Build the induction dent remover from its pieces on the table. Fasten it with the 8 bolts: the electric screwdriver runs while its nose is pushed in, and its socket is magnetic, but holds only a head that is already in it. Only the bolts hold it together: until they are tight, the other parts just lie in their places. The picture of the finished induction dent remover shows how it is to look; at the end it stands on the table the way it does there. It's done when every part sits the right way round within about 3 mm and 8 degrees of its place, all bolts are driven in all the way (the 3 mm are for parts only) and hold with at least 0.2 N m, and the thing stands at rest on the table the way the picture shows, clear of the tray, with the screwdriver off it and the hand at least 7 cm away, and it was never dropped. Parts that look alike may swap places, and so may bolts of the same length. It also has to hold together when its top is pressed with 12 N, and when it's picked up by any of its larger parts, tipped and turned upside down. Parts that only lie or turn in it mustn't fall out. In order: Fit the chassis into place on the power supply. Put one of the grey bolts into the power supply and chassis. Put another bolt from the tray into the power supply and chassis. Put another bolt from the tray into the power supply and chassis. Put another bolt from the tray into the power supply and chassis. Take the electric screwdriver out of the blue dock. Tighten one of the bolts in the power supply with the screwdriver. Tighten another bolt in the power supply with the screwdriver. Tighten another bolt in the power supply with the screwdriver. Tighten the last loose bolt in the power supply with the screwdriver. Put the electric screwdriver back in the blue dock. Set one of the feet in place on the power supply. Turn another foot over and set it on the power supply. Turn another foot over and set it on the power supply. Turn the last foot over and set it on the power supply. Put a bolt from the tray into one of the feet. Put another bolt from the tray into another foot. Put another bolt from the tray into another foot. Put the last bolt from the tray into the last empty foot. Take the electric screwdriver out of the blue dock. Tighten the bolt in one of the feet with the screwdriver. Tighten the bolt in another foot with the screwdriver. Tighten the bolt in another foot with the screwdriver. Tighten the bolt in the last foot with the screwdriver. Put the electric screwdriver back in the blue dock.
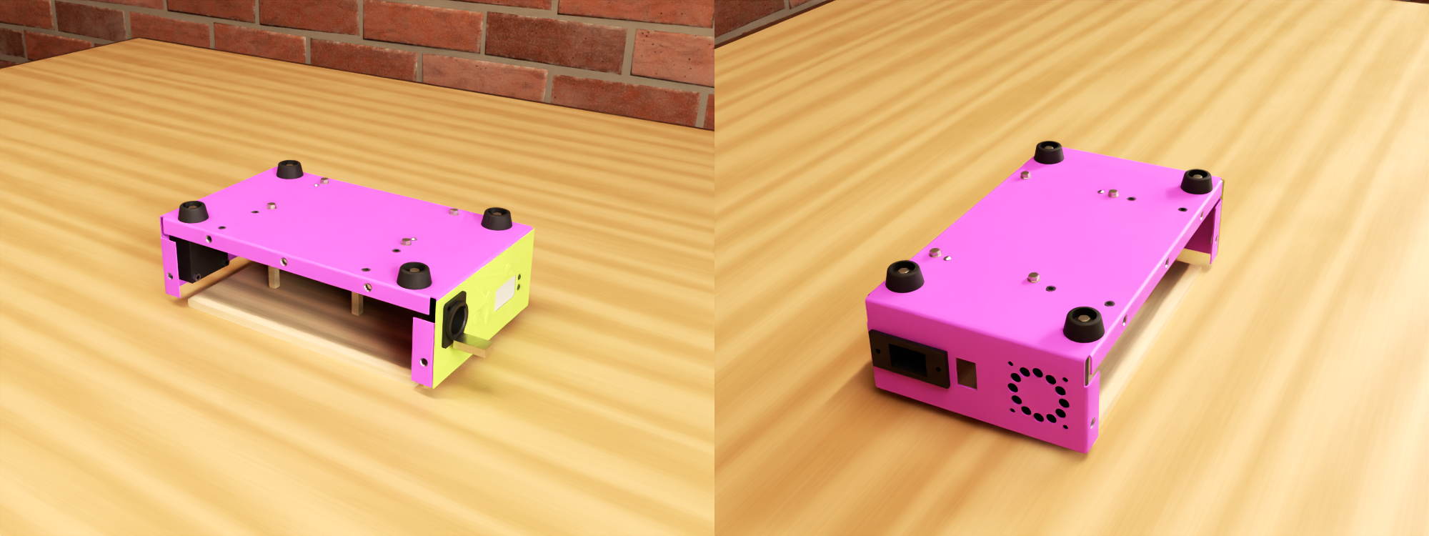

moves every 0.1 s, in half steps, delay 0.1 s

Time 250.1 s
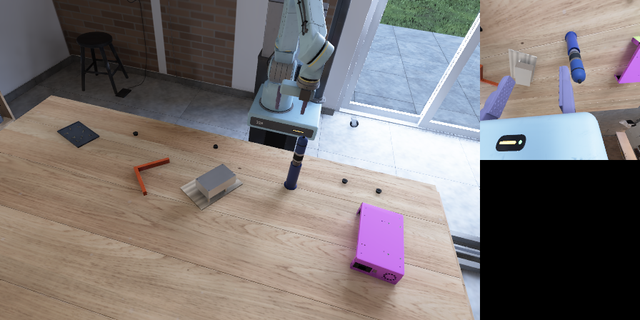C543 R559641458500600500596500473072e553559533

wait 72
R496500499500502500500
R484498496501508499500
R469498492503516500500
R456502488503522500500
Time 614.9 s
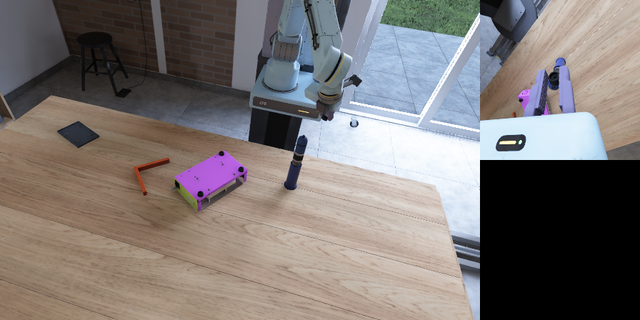C543 R575633442531591528566500425018e547549500

R407488493523528467500e412534487
R404492490521532467500
R401498490518534467500
R406502490514536469500
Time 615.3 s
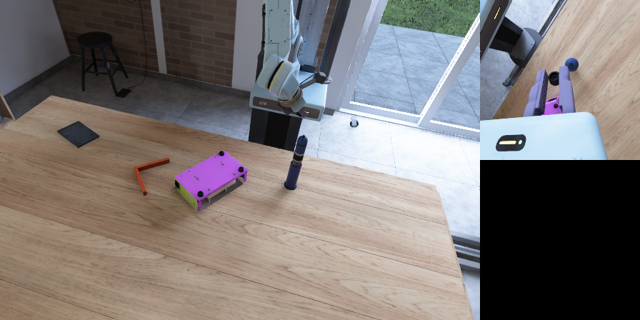C543 R554630441559574532549500413018e529556497

R402504489512538470500
R402508489508540472500
R401514485505544474500
R404518485504544476500
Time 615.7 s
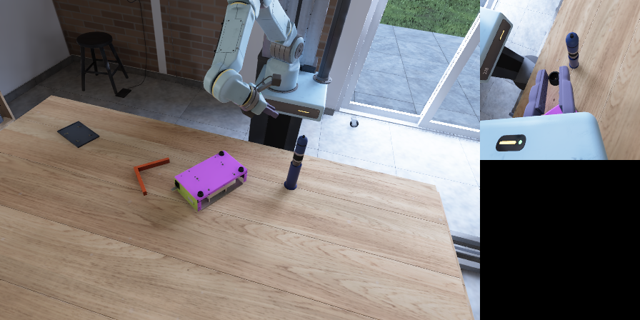C543 R530632438583553515518500402018e508566499

R405520483500546477500
R402526483498550479500
R402528483497550480500
R405536483495550485500
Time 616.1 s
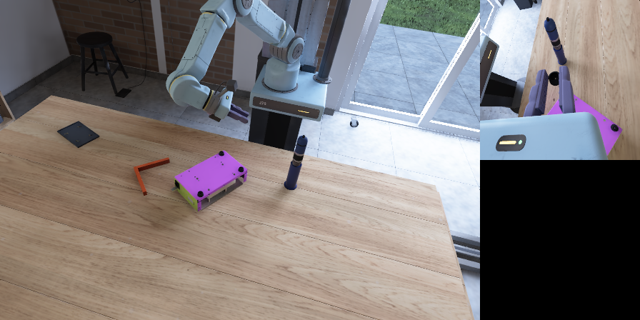C543 R509636435591539484483500402018e495574503

R405542483496552487500
R406546485494554489500
R409552485494554492500
R413558486494552494500
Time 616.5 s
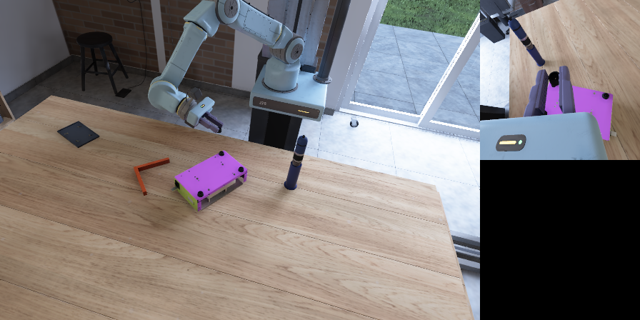C543 R488646431581528448446500416018e486581507

R418566487496550496500
R425574489496546496500
R432580490497542497500
R446578492499534499500
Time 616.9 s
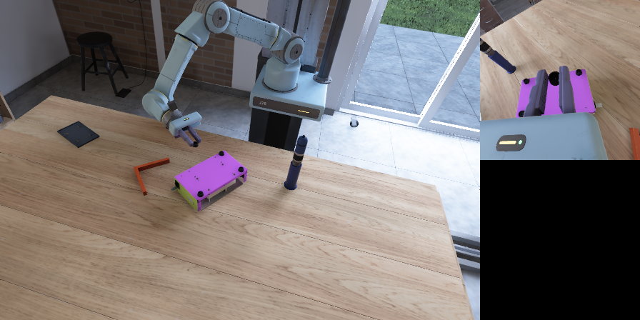C543 R471660428559523423421500439018e479591508

R457578495500528500500
R472570495499520501500
R482566496499514501500
R491554497500508500500
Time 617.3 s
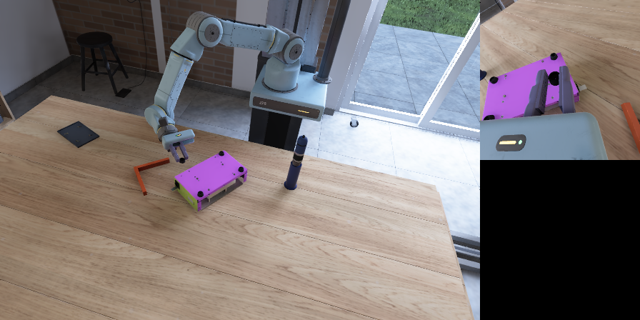C543 R462676427543522413411499455018e475602507

R496544499
R499534499
R499526499500502500500
R500514497
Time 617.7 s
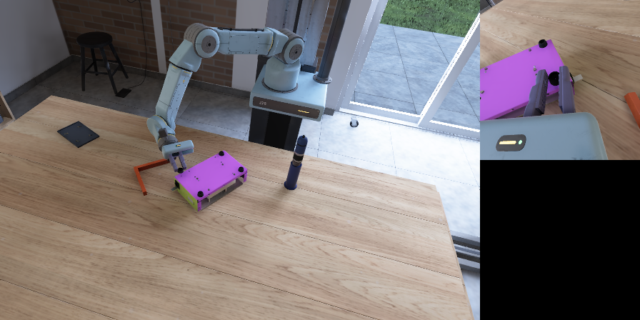C543 R461685427541522411409499458018e474609507

hold
hold
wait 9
R501502499
R504504496
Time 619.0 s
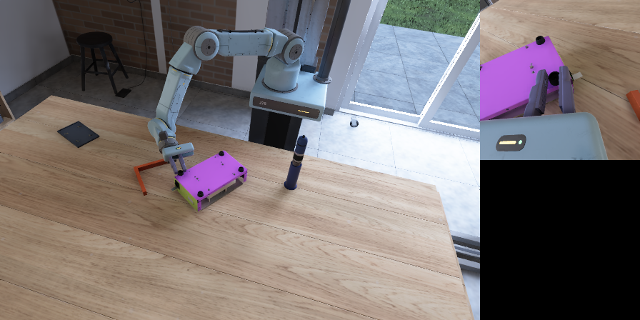C543 R461686427541522411409499458018e474610506

R503506494
R501506496
R501504499
R504502499
